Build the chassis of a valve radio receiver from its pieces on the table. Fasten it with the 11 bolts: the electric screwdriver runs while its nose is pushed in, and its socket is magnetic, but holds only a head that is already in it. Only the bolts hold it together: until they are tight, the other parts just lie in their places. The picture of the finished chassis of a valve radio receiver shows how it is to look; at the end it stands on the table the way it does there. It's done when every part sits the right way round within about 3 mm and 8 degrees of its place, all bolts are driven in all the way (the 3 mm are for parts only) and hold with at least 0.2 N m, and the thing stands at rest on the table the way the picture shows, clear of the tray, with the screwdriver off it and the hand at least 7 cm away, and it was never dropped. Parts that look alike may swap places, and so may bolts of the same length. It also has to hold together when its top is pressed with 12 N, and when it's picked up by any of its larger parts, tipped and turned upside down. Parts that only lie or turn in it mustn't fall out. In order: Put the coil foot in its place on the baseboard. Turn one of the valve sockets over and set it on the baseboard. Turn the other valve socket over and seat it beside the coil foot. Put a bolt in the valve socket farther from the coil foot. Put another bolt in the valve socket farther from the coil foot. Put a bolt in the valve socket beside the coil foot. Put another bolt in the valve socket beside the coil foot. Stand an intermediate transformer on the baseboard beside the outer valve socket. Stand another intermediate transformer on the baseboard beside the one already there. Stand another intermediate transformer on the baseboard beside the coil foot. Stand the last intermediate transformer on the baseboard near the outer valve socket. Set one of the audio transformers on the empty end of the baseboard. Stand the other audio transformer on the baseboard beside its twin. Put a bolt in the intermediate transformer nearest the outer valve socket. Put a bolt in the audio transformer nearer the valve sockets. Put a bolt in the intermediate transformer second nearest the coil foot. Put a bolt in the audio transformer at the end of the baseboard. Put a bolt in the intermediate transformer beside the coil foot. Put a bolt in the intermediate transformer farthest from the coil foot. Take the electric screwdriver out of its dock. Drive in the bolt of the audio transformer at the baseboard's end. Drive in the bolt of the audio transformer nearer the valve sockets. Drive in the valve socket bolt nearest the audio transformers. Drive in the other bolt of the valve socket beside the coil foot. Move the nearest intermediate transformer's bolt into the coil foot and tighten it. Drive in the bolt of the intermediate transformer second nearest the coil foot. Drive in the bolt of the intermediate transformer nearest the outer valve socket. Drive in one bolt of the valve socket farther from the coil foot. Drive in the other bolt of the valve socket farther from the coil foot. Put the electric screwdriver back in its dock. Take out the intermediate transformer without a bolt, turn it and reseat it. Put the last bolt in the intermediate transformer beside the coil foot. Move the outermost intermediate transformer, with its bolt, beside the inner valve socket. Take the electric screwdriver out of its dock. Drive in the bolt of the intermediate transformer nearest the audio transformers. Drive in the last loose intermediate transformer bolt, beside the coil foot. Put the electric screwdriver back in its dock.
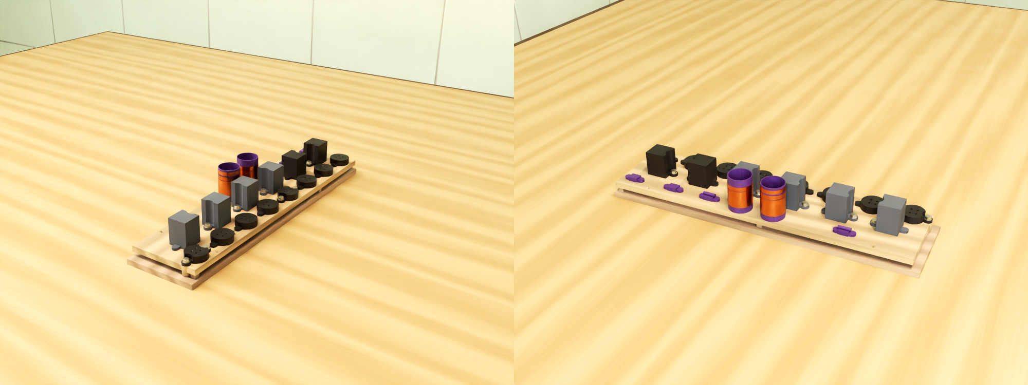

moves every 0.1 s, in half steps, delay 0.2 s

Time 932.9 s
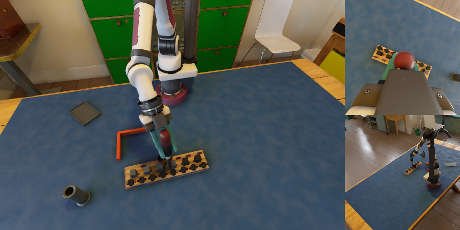C550 R496615309526585455413500450030

R497502503
R496502501
R496500498500500500500
R502498499
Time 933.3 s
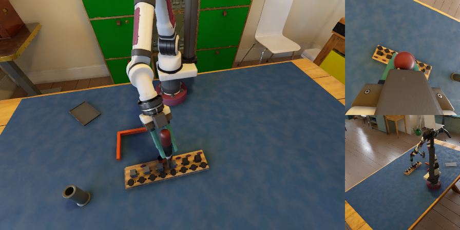C550 R496615310527585454413500450030

R504496499
R503496500
R501500502
R500504500
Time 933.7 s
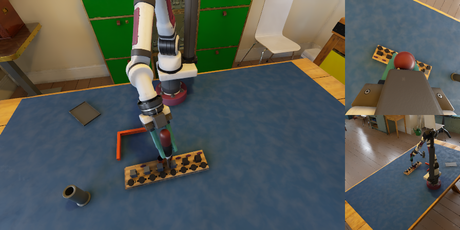C550 R496614310526585454413500450030

R500504500
R500506500
R502506499
hold
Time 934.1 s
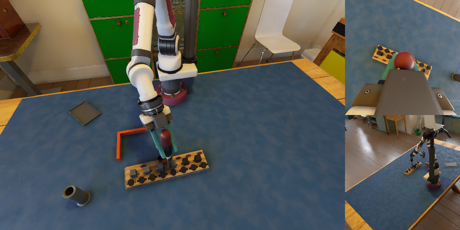C550 R496615310527585454413500450030

R502504499
hold
hold
R503502495
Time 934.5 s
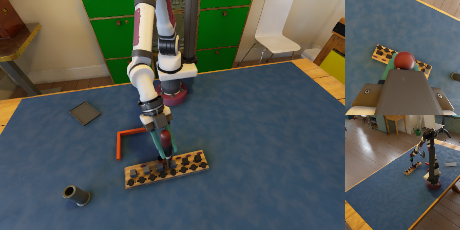C550 R496615310526585455413500450030

R500504497
hold
hold
R500504497
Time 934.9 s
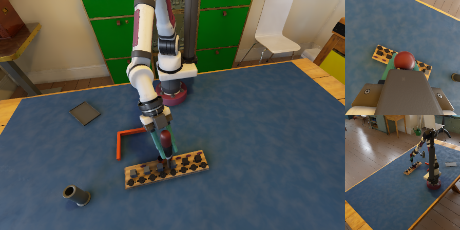C550 R496615310526585455413500450030

hold
hold
R502502499
hold
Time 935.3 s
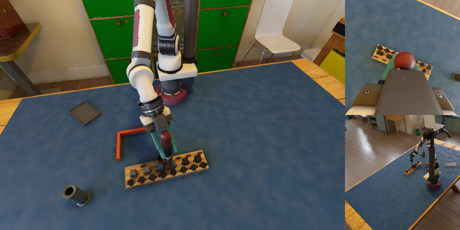C550 R496616310527585455413501450030

R502504499
hold
hold
hold
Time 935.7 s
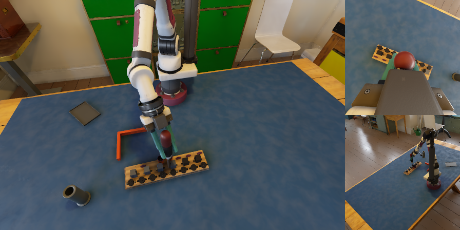C550 R496616310526585455413500450030

hold
R500504497
hold
hold
